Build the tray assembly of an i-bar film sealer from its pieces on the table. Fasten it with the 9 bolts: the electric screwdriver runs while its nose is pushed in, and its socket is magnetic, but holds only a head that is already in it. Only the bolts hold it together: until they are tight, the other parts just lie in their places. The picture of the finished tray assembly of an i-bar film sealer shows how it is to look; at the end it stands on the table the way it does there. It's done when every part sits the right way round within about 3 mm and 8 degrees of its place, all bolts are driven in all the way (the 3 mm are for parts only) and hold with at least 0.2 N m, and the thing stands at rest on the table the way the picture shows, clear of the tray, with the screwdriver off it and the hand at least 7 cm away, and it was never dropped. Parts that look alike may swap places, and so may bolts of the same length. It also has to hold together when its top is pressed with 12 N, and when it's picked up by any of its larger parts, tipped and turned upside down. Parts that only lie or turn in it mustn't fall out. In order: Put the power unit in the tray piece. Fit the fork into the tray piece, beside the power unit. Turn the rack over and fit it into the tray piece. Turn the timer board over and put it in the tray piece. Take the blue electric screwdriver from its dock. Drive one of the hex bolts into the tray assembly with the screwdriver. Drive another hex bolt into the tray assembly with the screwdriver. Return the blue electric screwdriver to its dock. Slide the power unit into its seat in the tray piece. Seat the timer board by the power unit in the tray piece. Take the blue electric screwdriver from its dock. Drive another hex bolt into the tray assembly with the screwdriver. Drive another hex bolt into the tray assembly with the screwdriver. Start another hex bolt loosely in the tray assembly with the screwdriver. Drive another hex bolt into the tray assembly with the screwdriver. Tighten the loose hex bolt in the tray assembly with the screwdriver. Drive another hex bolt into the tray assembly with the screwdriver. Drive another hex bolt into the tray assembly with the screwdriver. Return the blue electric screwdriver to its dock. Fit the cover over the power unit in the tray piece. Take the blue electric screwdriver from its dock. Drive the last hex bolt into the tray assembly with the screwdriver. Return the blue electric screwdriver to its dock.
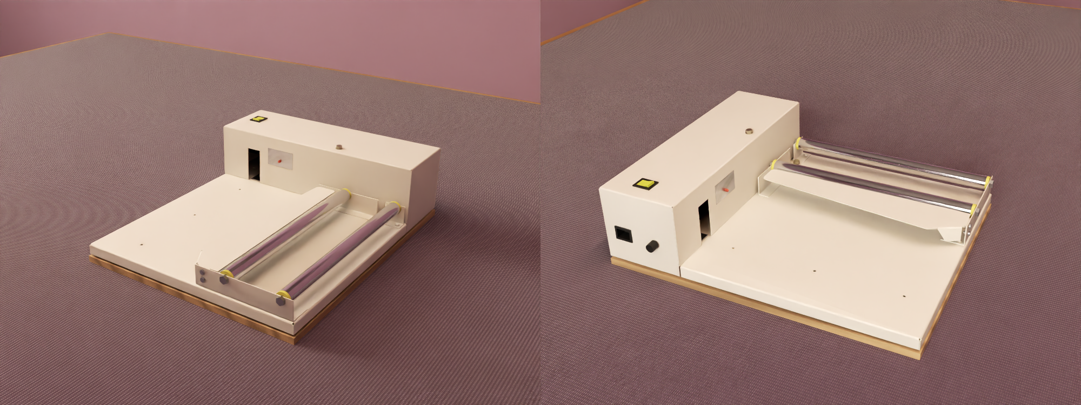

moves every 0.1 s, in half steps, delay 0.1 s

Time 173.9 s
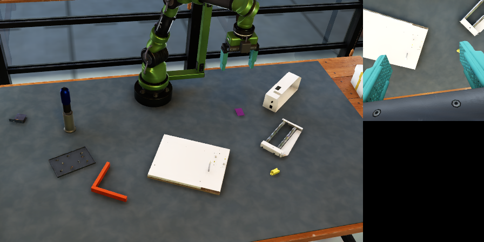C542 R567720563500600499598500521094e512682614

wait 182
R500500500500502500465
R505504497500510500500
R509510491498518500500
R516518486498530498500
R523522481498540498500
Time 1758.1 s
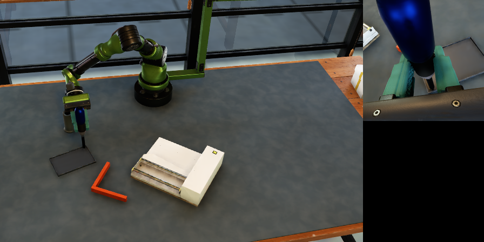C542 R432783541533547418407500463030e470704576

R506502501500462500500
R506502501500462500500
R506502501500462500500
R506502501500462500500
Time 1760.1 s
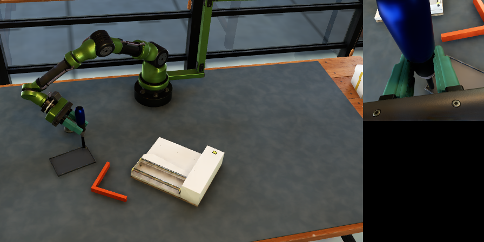C542 R433783542583547471467501406030e447716582

R503508505e505502493
R507502505
R508502501
R504500499
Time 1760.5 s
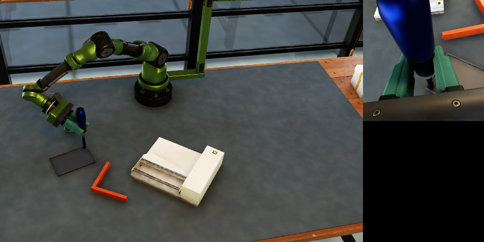C542 R434784543583547470466500406030e449716581

R499500496
R497496495
R497490495500500502500
R503486494501502508500
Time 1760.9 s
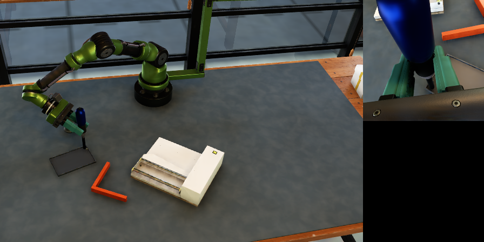C542 R434783542583548471467500406030e449716581

R516488488507506519500
R527494480512510528500
R534502471517512537500
R537508467520514543500
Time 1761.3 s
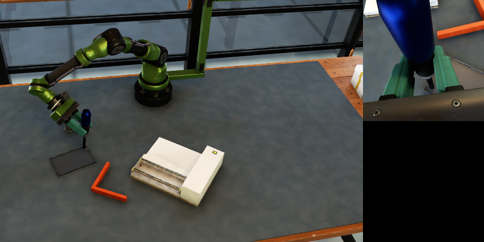C542 R439782538569566470460501408030e464708576

R535514465522516546500
R529518466524518544500
R523522465525522540500e607508473
R516522462521528535500
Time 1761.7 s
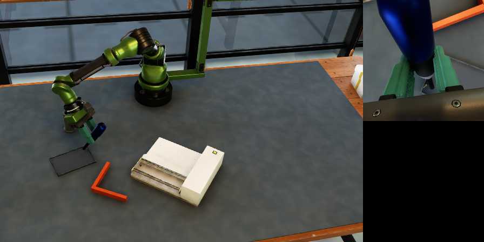C542 R446786530539589477447501415030e489705571

R506520460520536529500
R498520459521542523500
R491520460522544519500
R487522462522544519500
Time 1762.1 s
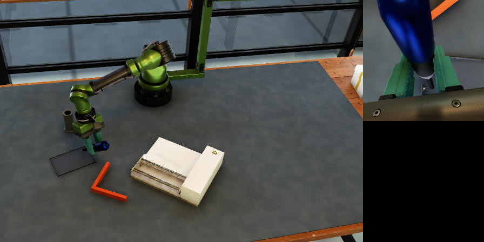C542 R445791521514598485424501435030e504715564

R481522463522544517500
R476520466524544514500
R472520472525544512500
R471520476523542509500
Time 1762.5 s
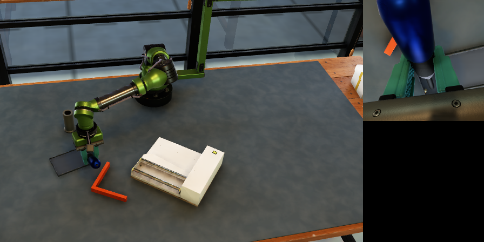C542 R441796513500600501407500464030e504730557

R474518482519534507500
R482512487514524504500
R491504495508512501500
hold
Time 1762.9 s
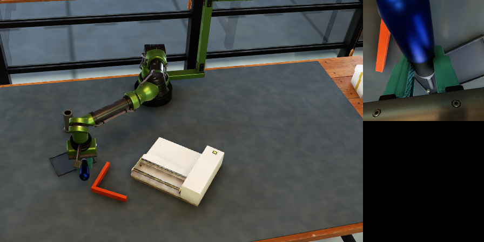C542 R437799510498599513402500482030e496737554

hold
R500498498498500500500
hold
R500498500
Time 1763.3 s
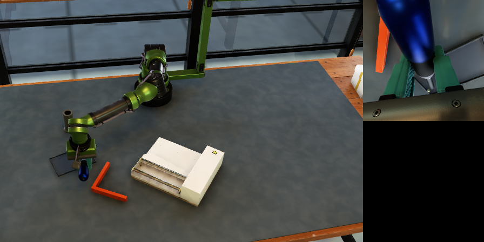C542 R437799510498599512402500483030e496737554

hold
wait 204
R505502507
R510506514
R512508516
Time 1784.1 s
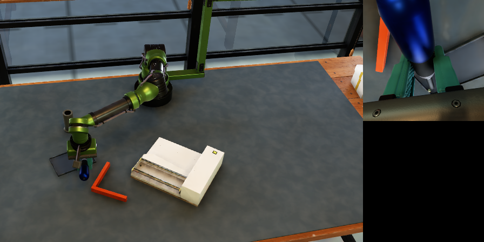C542 R438800512498599512402500483030e498737554

R509508520
R506508517e518506501
R502504512502500500500
R501502508
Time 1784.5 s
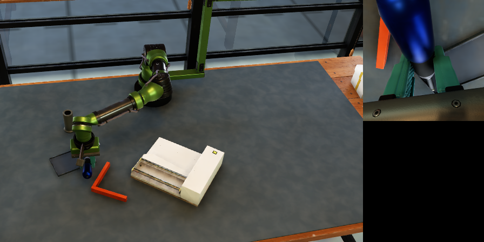C542 R439802515498599513402500482030e502738554

R499502506
R497502506
R497502508
R497500508
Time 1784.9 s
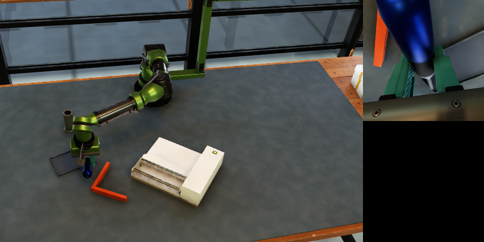C542 R438802517497599514402500482030e502738554

R497500508
R497500508498502500500
R497500508
R497500508
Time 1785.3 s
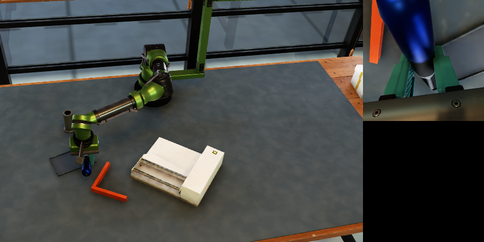C542 R437802518497599513402499482030e503737555

R495502507
R497502508
R497502508
R497502508
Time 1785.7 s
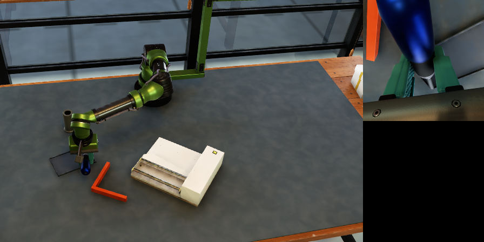C542 R437802520497599513402500482030e503736555

hold
R497502508
hold
hold
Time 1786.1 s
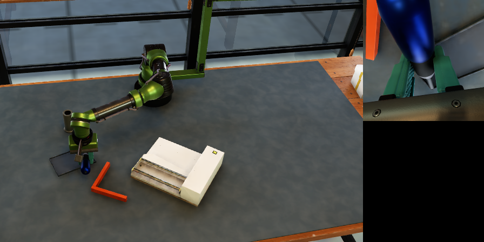C542 R437802520498599513402500482030e503736555

R495502505
hold
hold
R498500502
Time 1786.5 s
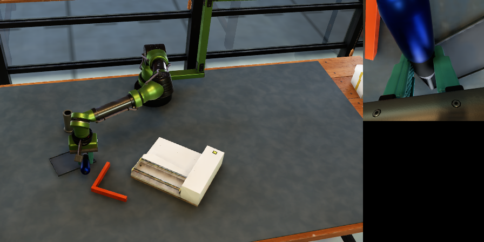C542 R436802520498599512402500482030e502736555

R501498496
R501496490
R501492482
R497490475
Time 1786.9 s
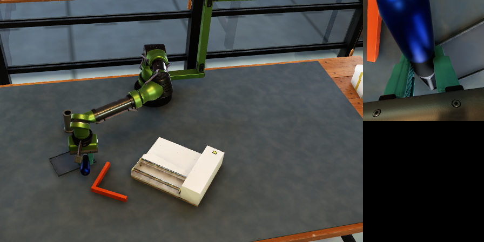C542 R437801518498599513401500483030e501737554

R494488471
R491488475
R493490479
hold
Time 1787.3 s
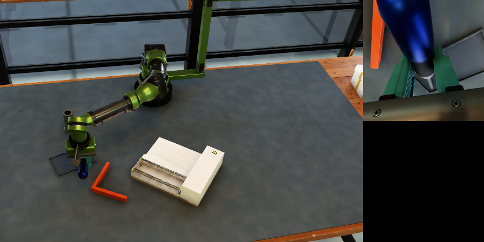C542 R435799512498599513401500483030e496738554

R499496496
hold
hold
hold
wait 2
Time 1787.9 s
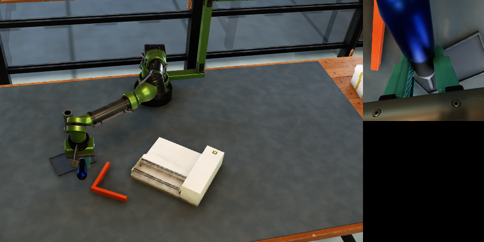C542 R435799512497599513402500483030e496738554

hold
hold
hold
hold
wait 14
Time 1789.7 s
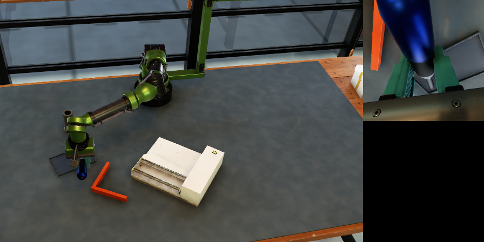C542 R435799512497599513402500483030e496738554

hold
hold
hold
hold
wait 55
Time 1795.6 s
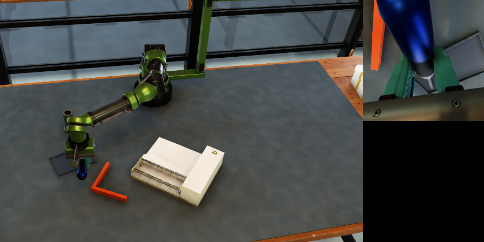C542 R435799512497599513402500483030e496738554

hold
hold
hold
hold
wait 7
